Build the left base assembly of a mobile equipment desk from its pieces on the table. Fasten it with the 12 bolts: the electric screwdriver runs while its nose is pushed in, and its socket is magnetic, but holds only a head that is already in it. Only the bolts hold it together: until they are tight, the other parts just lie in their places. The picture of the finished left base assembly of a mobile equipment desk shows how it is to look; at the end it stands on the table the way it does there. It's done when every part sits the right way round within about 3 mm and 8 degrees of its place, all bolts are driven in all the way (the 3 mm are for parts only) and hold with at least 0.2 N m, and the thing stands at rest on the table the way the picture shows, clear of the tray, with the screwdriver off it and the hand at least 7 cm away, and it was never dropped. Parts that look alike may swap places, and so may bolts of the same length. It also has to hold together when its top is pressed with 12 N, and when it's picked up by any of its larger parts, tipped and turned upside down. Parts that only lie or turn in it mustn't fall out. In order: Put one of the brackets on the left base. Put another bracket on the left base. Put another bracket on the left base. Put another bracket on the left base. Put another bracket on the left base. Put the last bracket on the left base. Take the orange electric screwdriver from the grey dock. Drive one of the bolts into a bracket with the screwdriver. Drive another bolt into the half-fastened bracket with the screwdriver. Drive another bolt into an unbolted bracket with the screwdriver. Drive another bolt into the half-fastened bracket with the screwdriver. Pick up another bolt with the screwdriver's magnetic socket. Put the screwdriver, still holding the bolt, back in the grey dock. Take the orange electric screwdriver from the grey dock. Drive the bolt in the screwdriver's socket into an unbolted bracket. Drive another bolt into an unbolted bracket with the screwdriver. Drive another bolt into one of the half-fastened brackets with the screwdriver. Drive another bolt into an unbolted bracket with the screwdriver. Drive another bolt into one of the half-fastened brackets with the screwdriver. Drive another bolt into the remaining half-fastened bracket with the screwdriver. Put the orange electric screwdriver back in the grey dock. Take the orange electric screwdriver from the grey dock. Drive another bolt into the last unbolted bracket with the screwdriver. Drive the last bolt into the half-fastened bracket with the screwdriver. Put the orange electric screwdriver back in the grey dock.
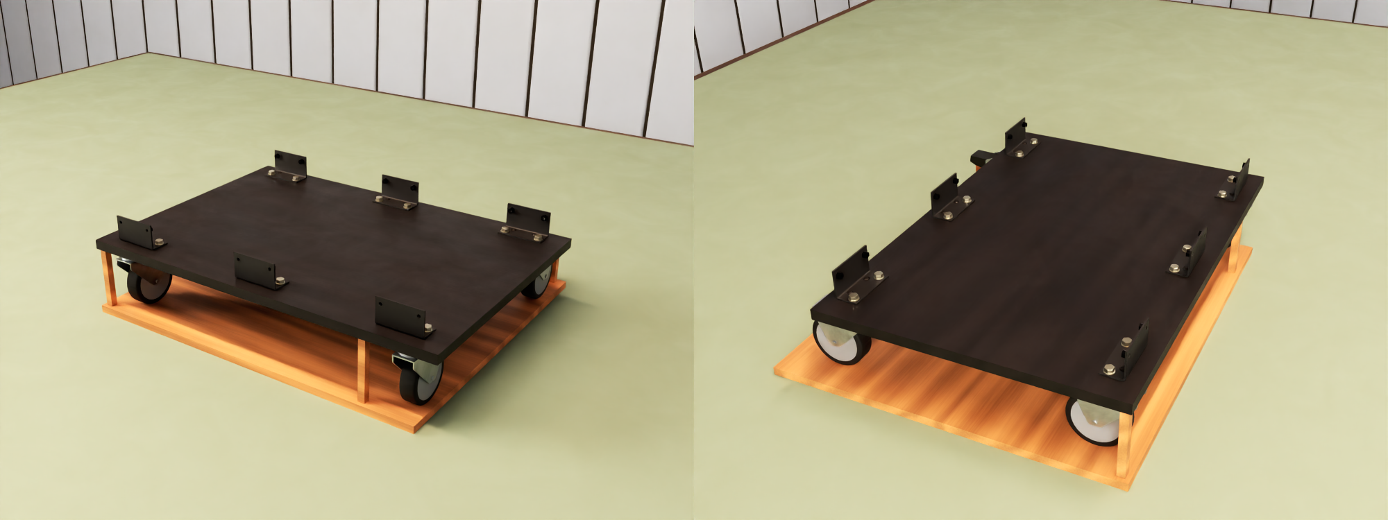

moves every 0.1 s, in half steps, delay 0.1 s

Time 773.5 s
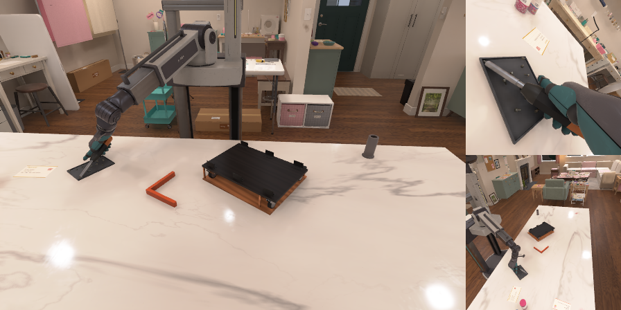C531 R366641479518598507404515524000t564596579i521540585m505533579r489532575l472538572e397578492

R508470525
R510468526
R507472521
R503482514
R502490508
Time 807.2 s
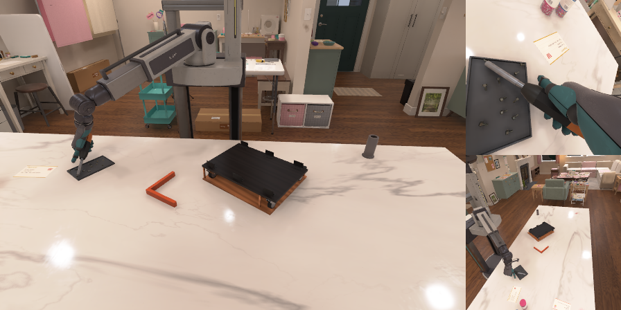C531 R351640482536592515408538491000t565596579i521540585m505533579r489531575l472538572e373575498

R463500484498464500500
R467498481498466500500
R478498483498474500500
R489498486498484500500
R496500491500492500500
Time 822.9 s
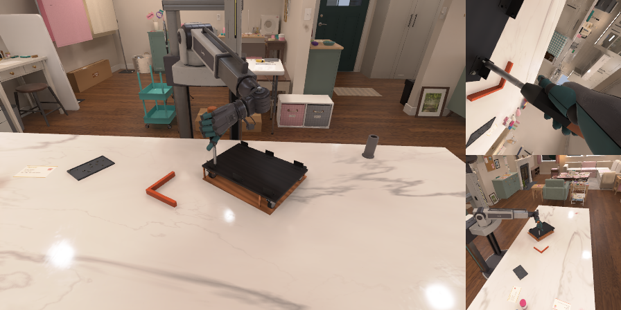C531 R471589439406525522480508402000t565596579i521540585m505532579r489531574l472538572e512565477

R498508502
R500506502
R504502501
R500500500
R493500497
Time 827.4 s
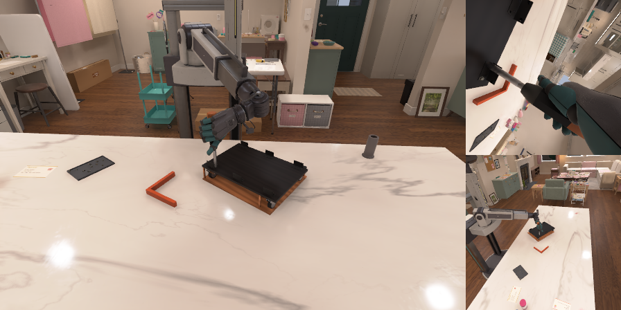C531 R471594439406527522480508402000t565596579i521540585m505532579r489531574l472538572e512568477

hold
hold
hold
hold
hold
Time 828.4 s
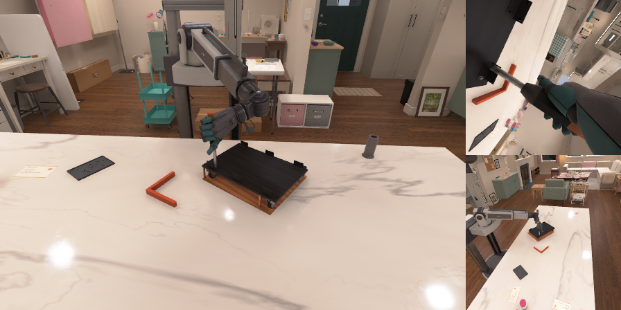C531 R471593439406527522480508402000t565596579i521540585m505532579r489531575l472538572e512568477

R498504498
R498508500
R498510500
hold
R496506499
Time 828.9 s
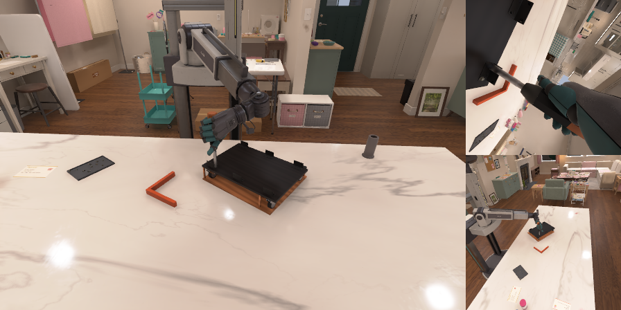C531 R471594439406527521480508402000t566596579i521540585m505533579r489532575l472538572e512569477

hold
hold
hold
hold
R498502498
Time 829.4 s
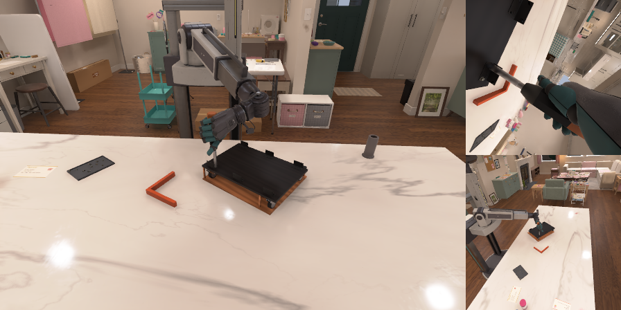C531 R471594439406527522480508402000t565596579i521540585m505532579r489531575l472538572e512569477

R498496498
R498492498
R496486501
R496480501
R498480500
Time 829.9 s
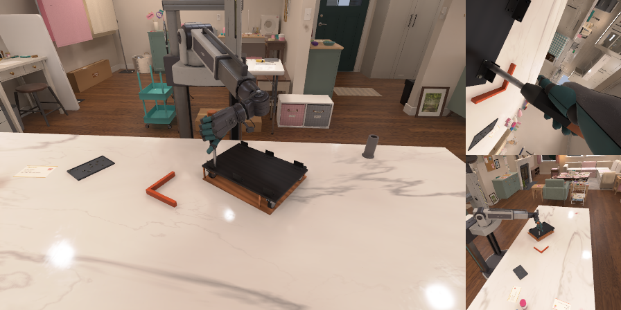C531 R471591439406526522480508402000t565596579i521540585m505532579r489531575l472538572e512566478

R498484500
R495490505
R488494511
R481498515
R477500516
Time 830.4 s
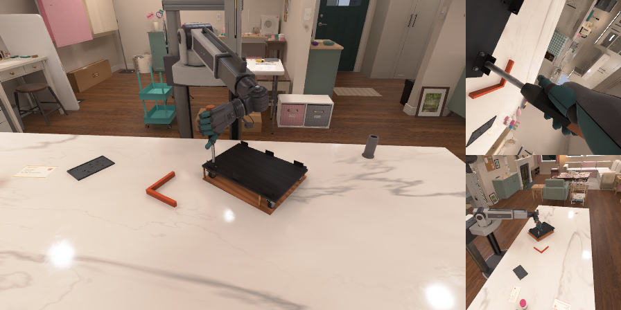C531 R470589441406525522480508402000t565596579i521540585m505532579r489531575l472538572e511565479

R480504513
R487504507
hold
R496500501
hold
hold
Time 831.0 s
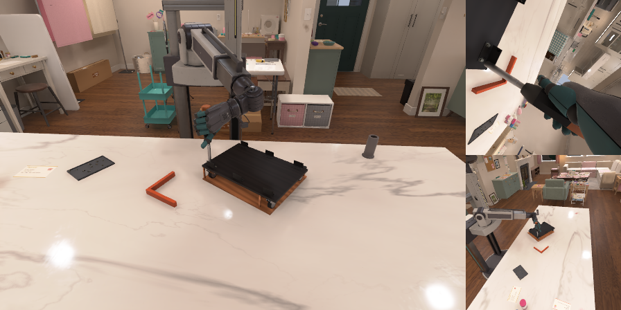C531 R466590444406525522480508402000t565596579i521540585m505532579r489531575l472538572e507565482

R500498498
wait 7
R498500498
R498504498
R497508497
R495510497
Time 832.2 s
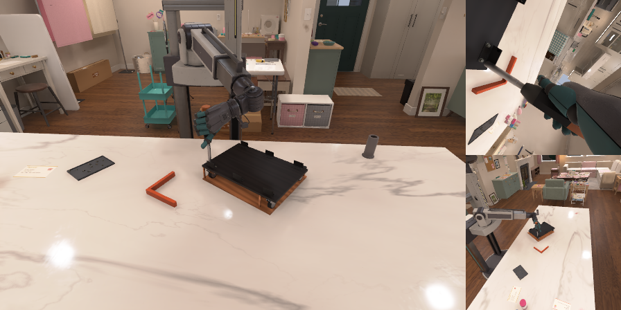C531 R466590444406525522480508402000t565596579i521540585m505532579r489531575l472538572e507566482

R496510499
R496508501
R498508500
R496508499
R496508499
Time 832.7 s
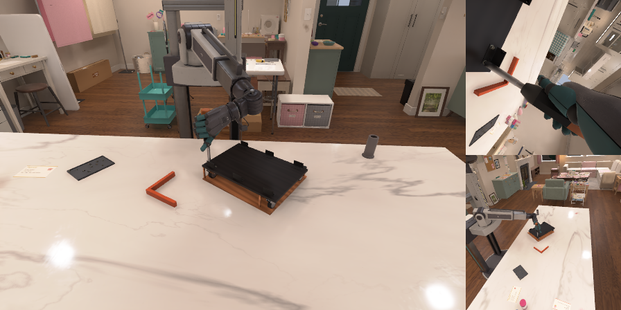C531 R466592444406525522480508402000t565596579i521540585m505532579r489531575l472538572e507568482

R498510500
R498510500
R498510498
hold
R498506500
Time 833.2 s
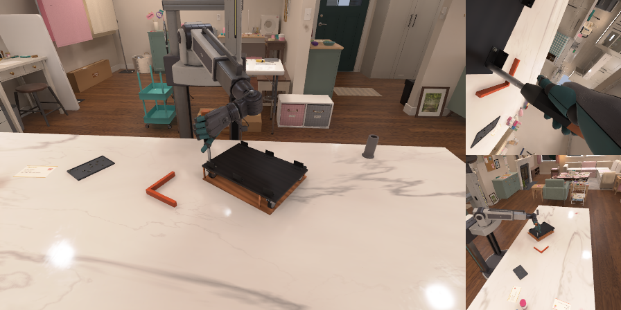C531 R466594444406527521480508402000t565596579i521540585m505533579r489532575l472538572e507568482

R498506500
hold
hold
hold
hold
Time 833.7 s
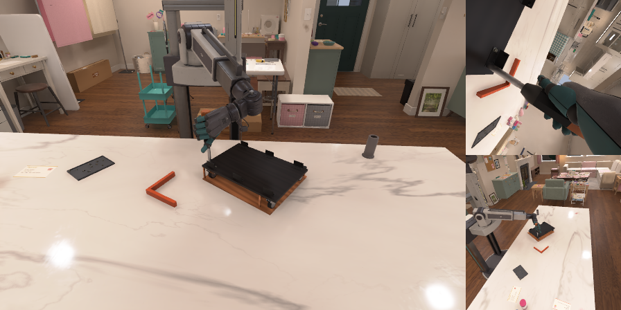C531 R466594444406527522480508402000t565596579i521540585m505532579r489531575l472538572e507568482

hold
hold
hold
hold
hold
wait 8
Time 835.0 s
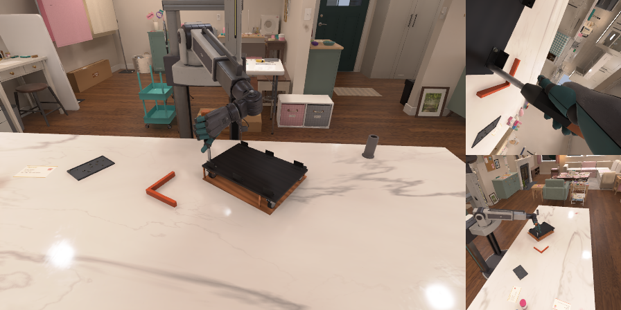C531 R466594444406527522480508402000t565596579i521540585m505532579r489531575l472538572e507568482

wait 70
R498502498
R498496498
R498484498
R496470499
R490458500
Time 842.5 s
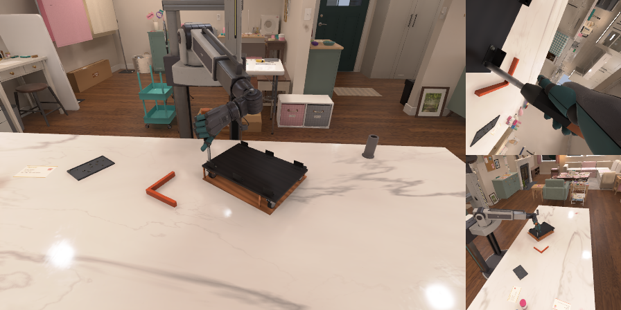C531 R466592444406526522480508402000t565596579i521540585m505532579r489531575l472538572e507567482

R480456502
R474468502501494496500
R469484497504486491500
R464494494506482488500
R462498494504482489500
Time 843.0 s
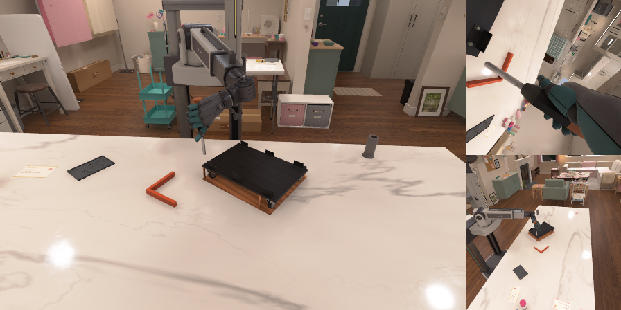C531 R460584443406529516486511402000t565596579i521540585m505532579r489531575l472538572e501559485

R453502492505476487500
R438506488511470483500
R427508486512468481500
R424510489512468481500
R424514489514468480500
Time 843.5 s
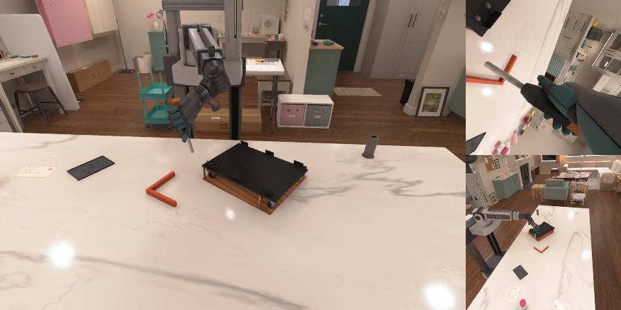C531 R445586440409541497512520403000t565596579i521540585m505532579r489531575l472538572e482553491

R421518485514466482500
R424520482515466484500
R426522482517466484500
R427524484517466484500
R425528484517468486500
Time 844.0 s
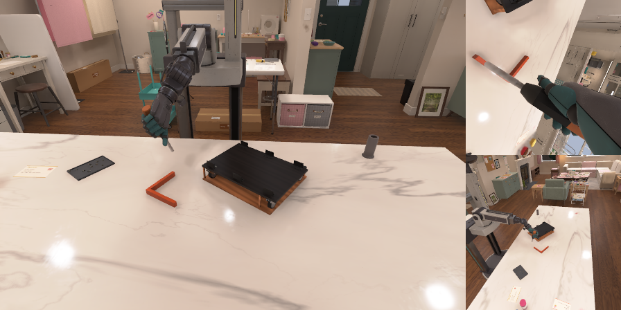C531 R425592435419555477544530415000t565596579i521540585m505532579r489531575l472538572e455550493

R427530488518468488500
R432530491520468489500
R437532494520466489500
R439534495521466491500
R443536494521468493500
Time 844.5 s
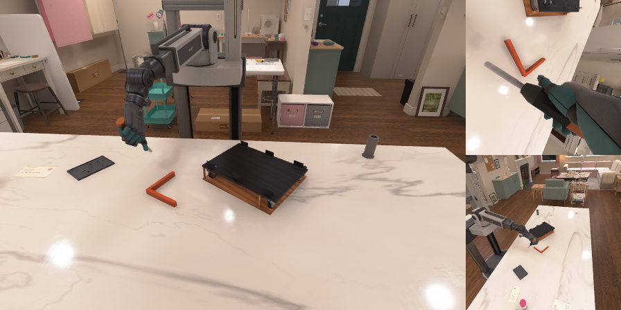C531 R407601432433566466569538439000t565596579i521540585m505532579r489531575l472538572e429551489

R448534496521468495500
R448534497521468495500
R449536501522468497500
R456538504524468499500
R462538505525468501500
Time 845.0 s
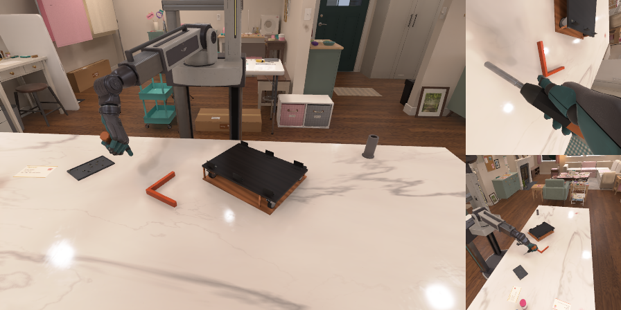C531 R393611432446575461584545470000t565596579i521540585m505532579r489531575l472538572e408555480

R469538507523468503500
R474540512521470503500
R479540515521470503500
R483540514522470505500
R489534513520474506500
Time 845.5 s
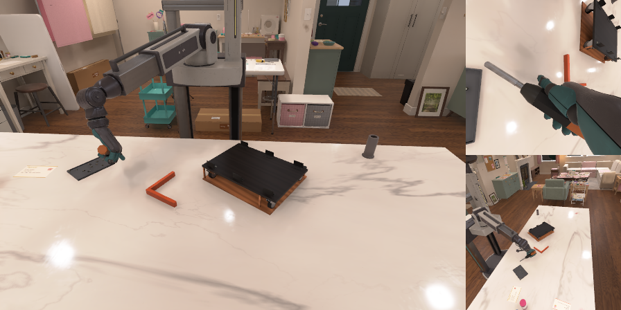C531 R386623435455581462586550506000t565596579i521540585m505532579r489531575l472538572e396562472

R496526511515480505500
R500520510512484506500
R501520512512484506500
R499524513512482506500
R495528515512482506500
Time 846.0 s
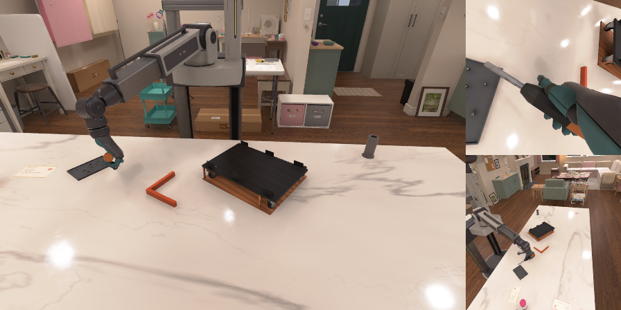C531 R385631439458583464580553529000t565596579i521540585m505532579r489531575l472538572e396567468

R492524512509488504500
R491514506
hold
R496500501
hold
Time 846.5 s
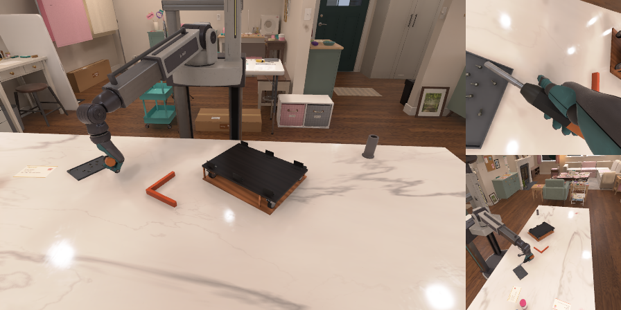C531 R383635441458584464576554537000t565596579i521540585m505532579r489531575l472538572e395572467

R500498500
hold
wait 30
R497502505
R492510510
R489514513
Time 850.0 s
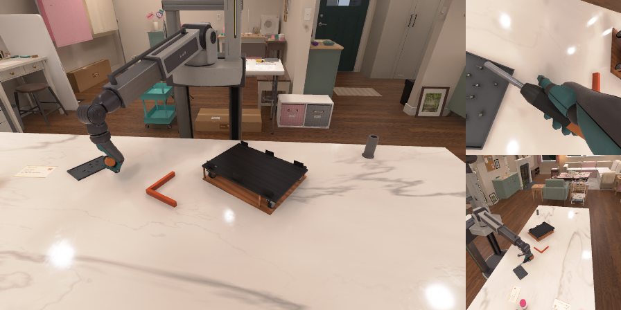C531 R383636442458584465576554537000t565596579i521540585m505532579r489531575l472538572e395572467

R491512512
R492508508
R490504500
R490500494
R492498494
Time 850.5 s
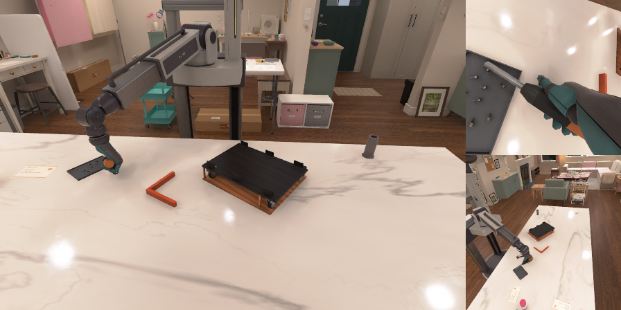C531 R380639443458584465576554537000t565596579i521540585m505532579r489531575l472538572e392575469

hold
hold
R502496498502500500500
R505496495
R497494488502506500500
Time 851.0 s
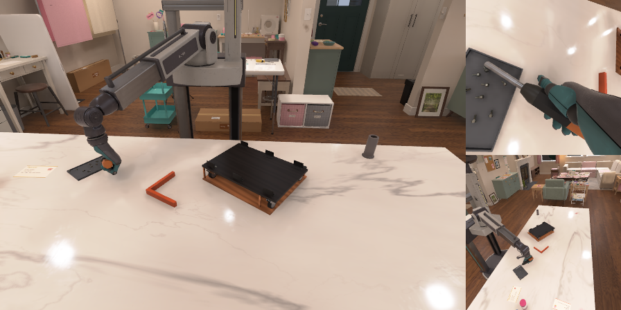C531 R380638442458584465576553537000t565596579i521540585m505532579r489531575l472538572e392574468

R485494481502514500500
R476494477502520500500
R474492477500522500500
R470490476500526500500
R463488472500532500500
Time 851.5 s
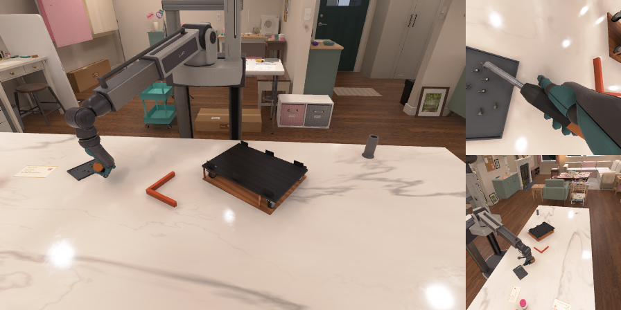C531 R374637437454584473581553525000t565596579i521540585m505532579r489531575l472538572e388573463

R463488472500532500500
R468492478500526500500
R481496488500516500500
R493498495
hold
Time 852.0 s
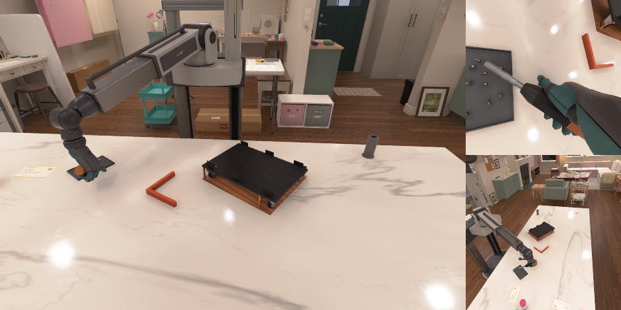C531 R366635432449584484585553505000t565596579i521540585m505532579r489531575l472538572e380572457

R500498500
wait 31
R498500500502502500500
R487508505502508500500
R477516509500514500500
R478518511500512500500
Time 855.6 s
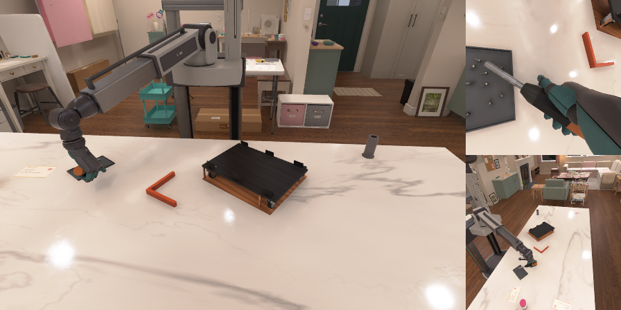C531 R365636433448584485585553504000t565596579i521540585m505532579r489531575l472538572e379573457

R484514512500508500500
R492508510
R496502511
R499498513
R498498517
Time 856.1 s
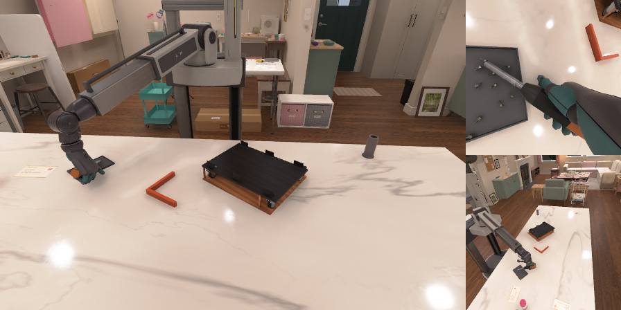C531 R361640436447584489585553498000t565596579i521540585m505532579r489531575l472538572e376576460

R497498523
R496498528
R495498524
R500498516
R509498510502492498500
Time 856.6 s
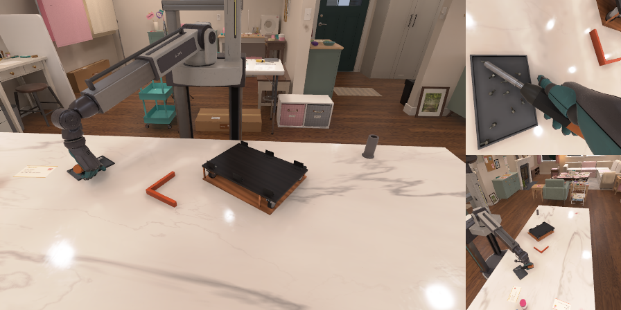C531 R360640442447584488585553498000t565596579i521540585m505532579r489531575l472538572e376576465

R520496508502482498500
R532496507500474500500
R541498509500466500500
R542500513500462500500
R538500514500466500500
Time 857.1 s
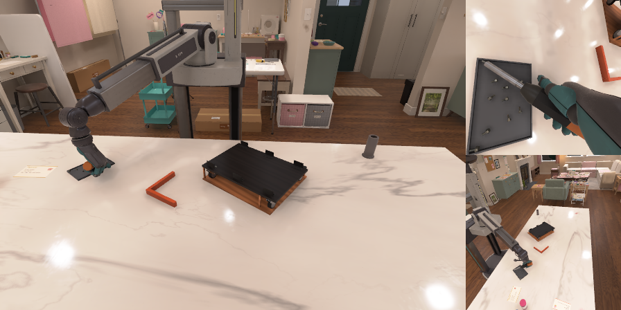C531 R367639444451584479584553514000t565596579i521540585m505532579r489531575l472538572e381575468

R527500510502476500500
R516500507502486498500
R507502503
R500502502
R498502500500500500500
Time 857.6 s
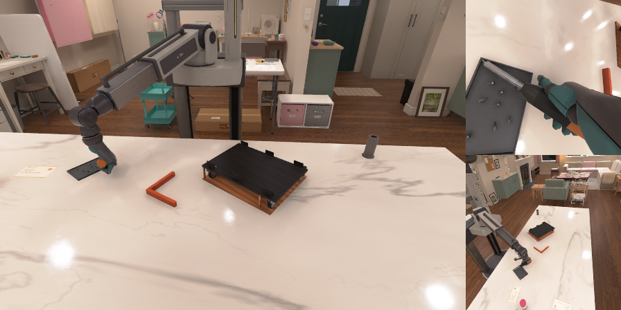C531 R373640447456584470579552530000t565596579i521540585m505532579r489531575l472538572e386576471

R498504502
R499504504
R497506505
R497506505
R497504507
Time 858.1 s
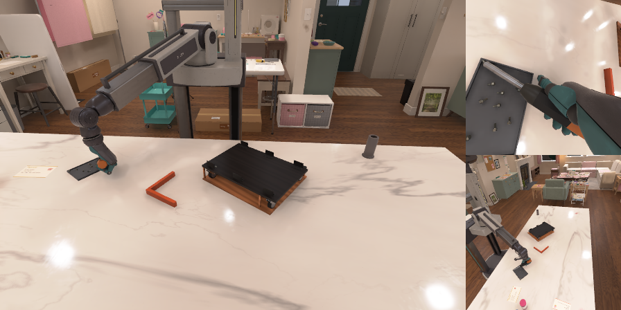C531 R373641447455584470579553531000t566596579i521540585m505532579r489531575l472538572e386576471

R497504507
hold
R497502505
hold
R497500503
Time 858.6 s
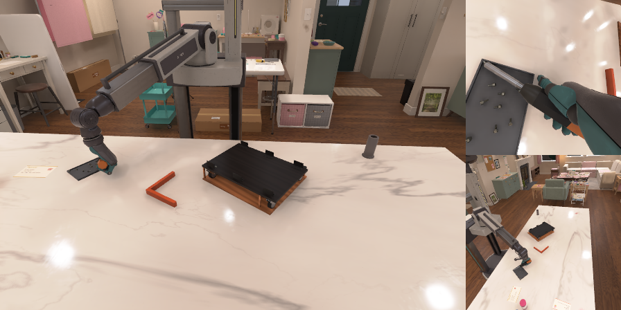C531 R373641448455585471579553532000t566596579i521540585m505532579r489531575l472538572e386577471

R498500500
R498500500
R498498498
R498496498
R500494498
